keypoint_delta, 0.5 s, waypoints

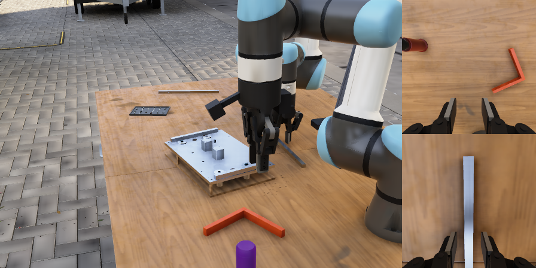R 241 600 1422, 0 100 0, 97 0 23, 33. L 93 372 797, 0 100 0, -23 0 97, 34. Camera 1393, -1 38 93, 100 4 0

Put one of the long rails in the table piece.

R500506501500500497500500498 L500500500
